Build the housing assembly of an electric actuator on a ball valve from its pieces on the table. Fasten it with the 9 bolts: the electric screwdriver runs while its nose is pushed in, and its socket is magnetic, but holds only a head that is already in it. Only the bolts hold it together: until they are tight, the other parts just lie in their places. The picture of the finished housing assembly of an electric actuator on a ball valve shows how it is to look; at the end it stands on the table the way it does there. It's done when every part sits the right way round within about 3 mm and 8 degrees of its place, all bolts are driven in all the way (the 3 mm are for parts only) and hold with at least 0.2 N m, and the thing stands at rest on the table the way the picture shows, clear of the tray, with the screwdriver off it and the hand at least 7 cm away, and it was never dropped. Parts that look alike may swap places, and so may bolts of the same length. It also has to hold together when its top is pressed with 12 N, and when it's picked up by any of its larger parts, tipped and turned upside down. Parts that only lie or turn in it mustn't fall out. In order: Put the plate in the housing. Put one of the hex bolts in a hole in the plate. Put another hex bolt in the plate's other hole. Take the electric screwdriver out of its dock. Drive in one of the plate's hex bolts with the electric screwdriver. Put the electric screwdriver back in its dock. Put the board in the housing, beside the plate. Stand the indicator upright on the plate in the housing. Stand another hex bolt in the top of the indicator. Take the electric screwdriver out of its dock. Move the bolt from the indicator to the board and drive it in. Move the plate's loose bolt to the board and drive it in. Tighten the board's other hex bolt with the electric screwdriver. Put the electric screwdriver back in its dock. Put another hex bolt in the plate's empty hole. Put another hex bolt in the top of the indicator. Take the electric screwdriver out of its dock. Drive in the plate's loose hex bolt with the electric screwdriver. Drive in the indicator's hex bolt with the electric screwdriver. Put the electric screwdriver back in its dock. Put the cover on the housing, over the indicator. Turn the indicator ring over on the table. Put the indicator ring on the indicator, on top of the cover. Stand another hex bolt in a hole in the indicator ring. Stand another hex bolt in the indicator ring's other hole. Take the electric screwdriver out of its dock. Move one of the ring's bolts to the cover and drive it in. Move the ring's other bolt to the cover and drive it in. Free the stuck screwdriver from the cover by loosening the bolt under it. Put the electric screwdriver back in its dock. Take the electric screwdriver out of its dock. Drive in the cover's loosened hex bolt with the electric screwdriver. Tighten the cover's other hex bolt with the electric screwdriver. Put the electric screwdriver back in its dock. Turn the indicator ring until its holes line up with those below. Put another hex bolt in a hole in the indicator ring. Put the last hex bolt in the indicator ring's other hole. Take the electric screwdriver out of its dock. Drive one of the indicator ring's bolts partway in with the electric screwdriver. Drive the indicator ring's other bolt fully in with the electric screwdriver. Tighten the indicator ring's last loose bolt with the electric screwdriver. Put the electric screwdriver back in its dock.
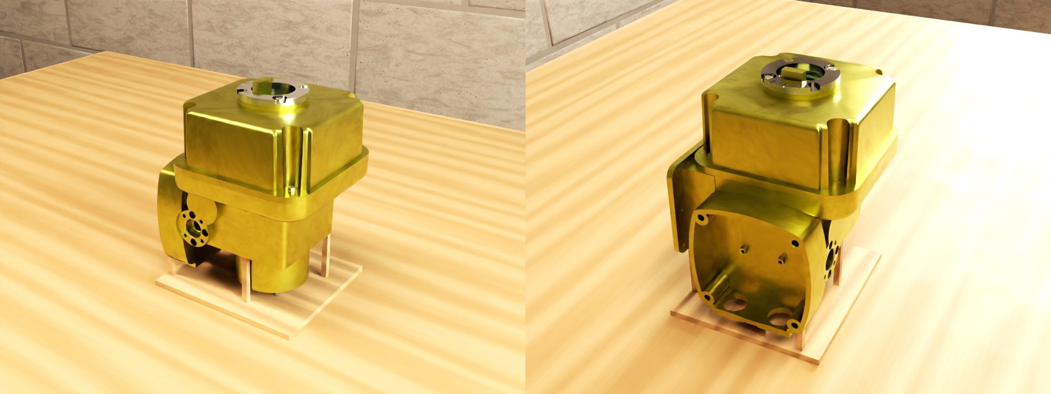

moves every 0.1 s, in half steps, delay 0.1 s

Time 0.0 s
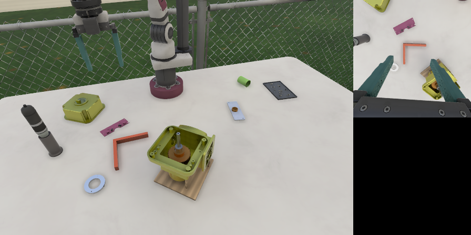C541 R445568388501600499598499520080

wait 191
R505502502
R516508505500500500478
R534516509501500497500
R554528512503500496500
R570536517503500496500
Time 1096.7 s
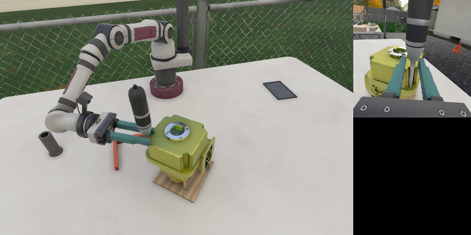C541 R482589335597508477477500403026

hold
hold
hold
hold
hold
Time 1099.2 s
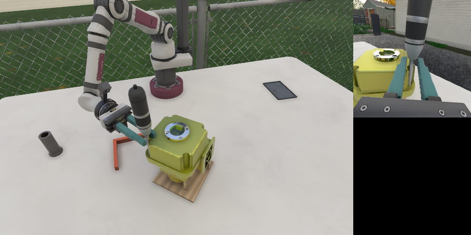C541 R480589333572504431431500428022

R498500496502536499500
R498500496502534499500
R497500499500534500500
R500500500500536500500
R499500498500536500500
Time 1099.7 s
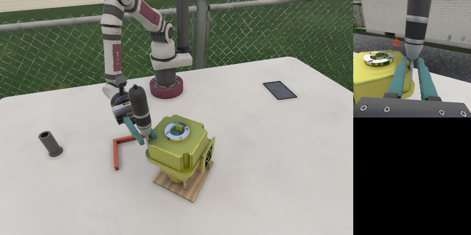C541 R480589333546504411411501454022

R498500496500536500500
R497500499500526500500
R498500501500512500500
R500500500500504500500
hold
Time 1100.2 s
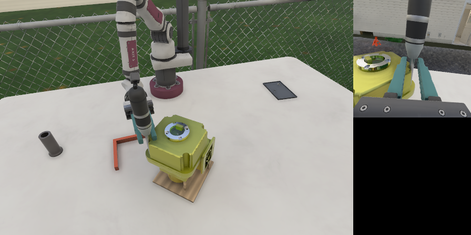C541 R479590333528504404404501472022

hold
hold
hold
hold
hold
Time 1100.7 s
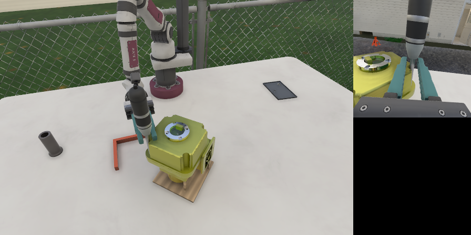C541 R479590333528504404404501472022

hold
hold
hold
hold
hold
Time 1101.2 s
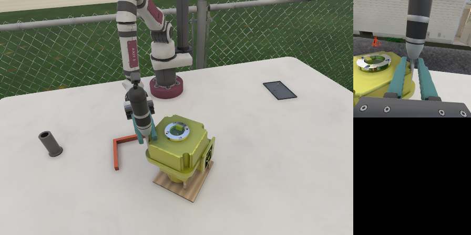C541 R479590333528504404404501472022

hold
hold
hold
hold
hold
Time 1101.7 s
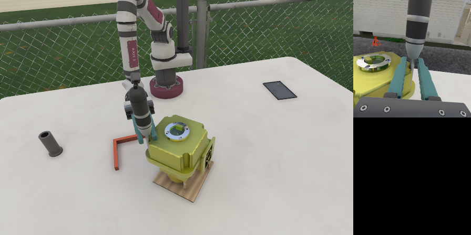C541 R479590333528504404404501472022

hold
hold
hold
hold
hold
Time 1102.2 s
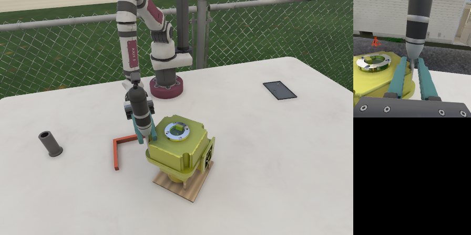C541 R479590333528504404404501472022

hold
hold
hold
hold
hold
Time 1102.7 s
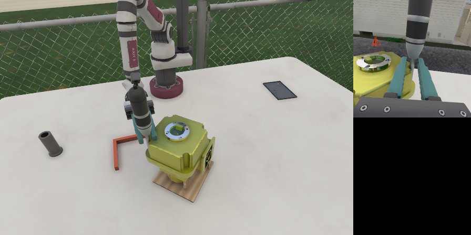C541 R479590333528504404404501472022

hold
hold
hold
hold
hold
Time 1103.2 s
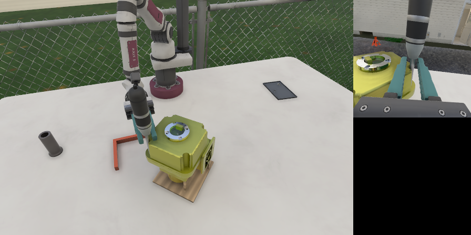C541 R479590333528504404404501472022

hold
hold
hold
hold
hold
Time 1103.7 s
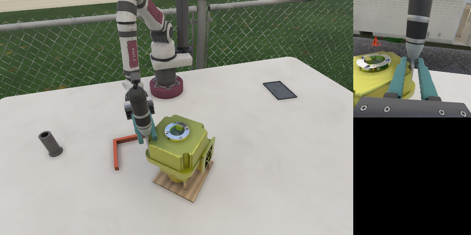C541 R479590333528504404404501472022

hold
hold
hold
hold
hold
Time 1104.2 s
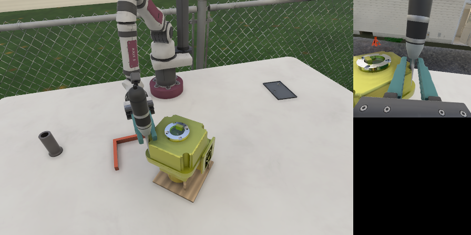C541 R479590333528504404404501472022

hold
hold
hold
hold
hold
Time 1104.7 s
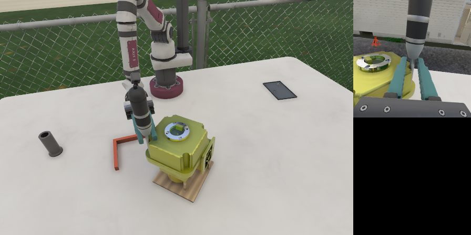C541 R479590333528504404404501472022

hold
hold
hold
hold
R499500498500500500478
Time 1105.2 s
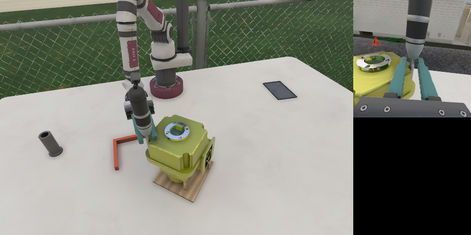C541 R479590333528504404404501472022

hold
hold
hold
hold
R498500501
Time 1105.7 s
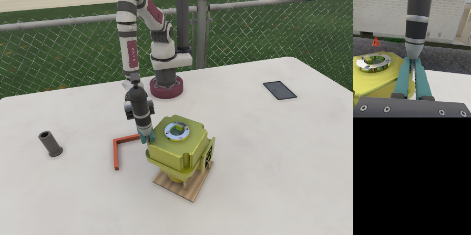C541 R479590333529504404404501471010

hold
hold
hold
hold
hold
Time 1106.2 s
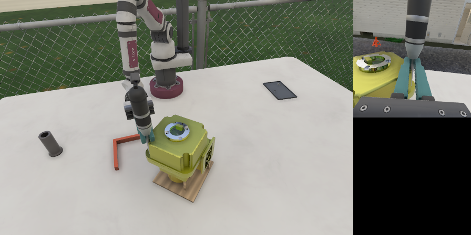C541 R479590333529504404404501471010

hold
R500500500499494503500
R500500500499482503500
R501500502501474502500
R501500502501472502500
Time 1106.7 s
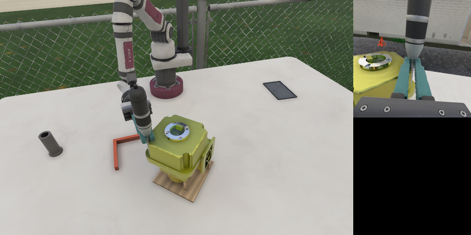C541 R480590333540504408408502460009

R500500500499474503500
R500500500498474501500
R500500500498472501500
R501500502499472503500
R500500500499474503500
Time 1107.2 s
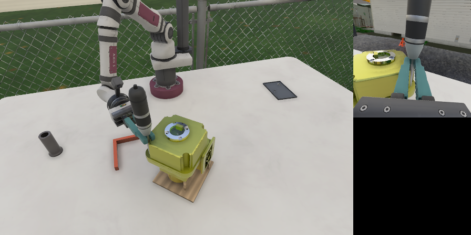C541 R480590333563504422422501437009

R498500501499474503500
R498500501498480501500
hold
hold
hold
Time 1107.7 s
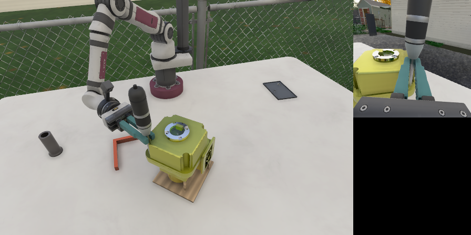C541 R481590334573504432432501427009

hold
hold
hold
hold
hold
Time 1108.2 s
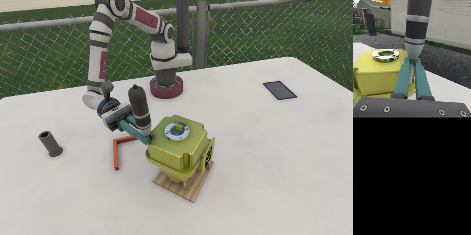C541 R481590334573504432432501427009

hold
hold
R497500499499498503500
R498500501499488503500
R498500501498480501500
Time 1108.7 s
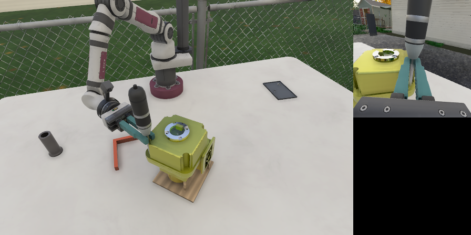C541 R481590334576504435435501424009

R498500501498476501500
R498500501498476501500
R498500501498474501500
R498500501498474501500
R498500501498476501500
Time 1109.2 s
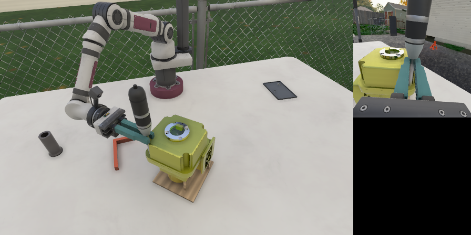C541 R481590334589504455455501411009

R498502501498476501500
R498500501498476501500
R498500501498478501500
R498500501498488501500
hold
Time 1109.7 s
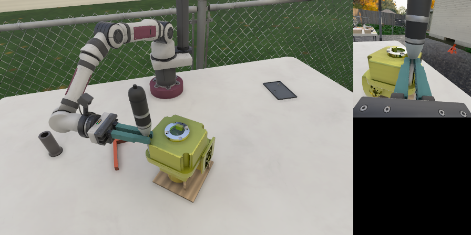C541 R481590335596505474474501404009

hold
hold
hold
hold
hold
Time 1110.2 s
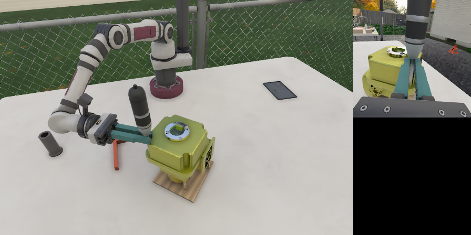C541 R481590335596505473473501404009

hold
hold
hold
R500500500500498500515
R500500500500498500513
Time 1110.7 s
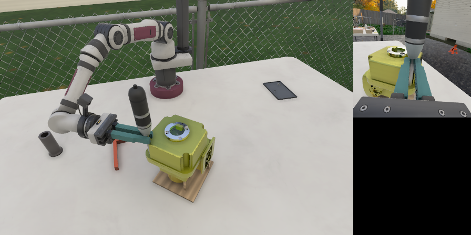C541 R481590335596505474474501403012

hold
hold
hold
hold
hold
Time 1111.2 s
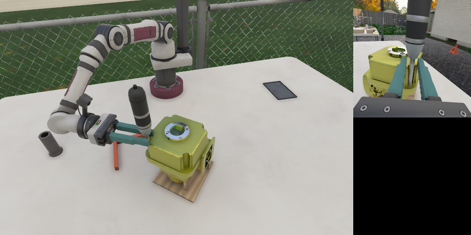C541 R481590335597505474474501403022

hold
hold
hold
R500500500500502500500
R499500498499516498500
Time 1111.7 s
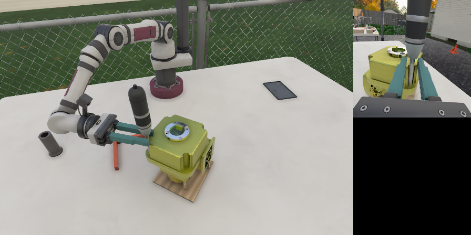C541 R481590335596505474474501404022

R498498496498530501500
R500498496500538500500
R501500497500538500500
R501500497500538500500
R499500498501538502500
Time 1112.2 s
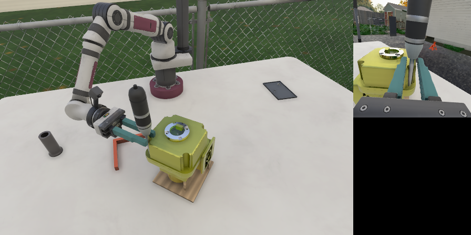C541 R481589334583504444444500417022

R499500498501538502500
R499500498500538500500
R499500498500540500500
R499500498500540500500
R499500498502538499500
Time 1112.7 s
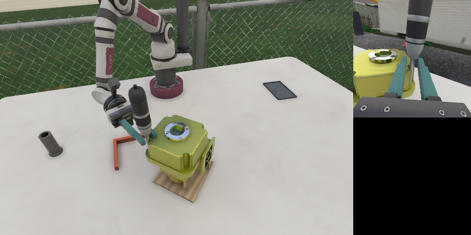C541 R480590333558504418418500442022

R498498496502538499500
R496500497500540500500
R497500499500538500500
R497500499500526500500
hold
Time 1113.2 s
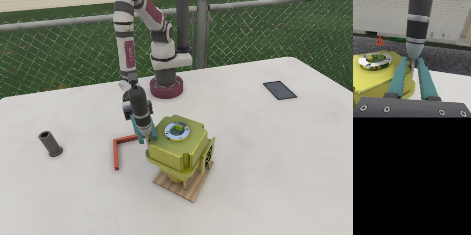C541 R479590333529505404404501471022

hold
R500500500
hold
hold
hold
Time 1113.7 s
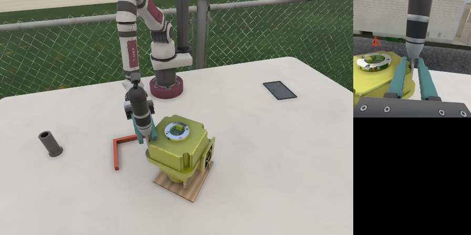C541 R479590333528505404404501472022

hold
hold
hold
hold
hold
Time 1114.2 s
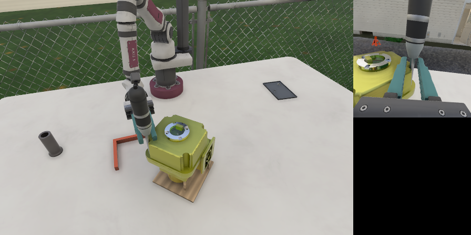C541 R479590333528505404404501472022

hold
hold
hold
R500500500500500500478
hold
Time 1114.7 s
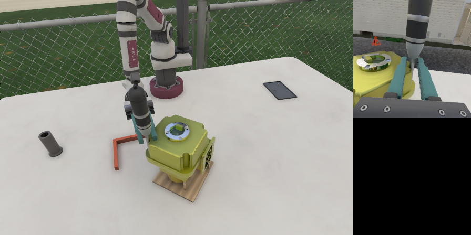C541 R479590333528505404404501472022

hold
hold
hold
hold
hold
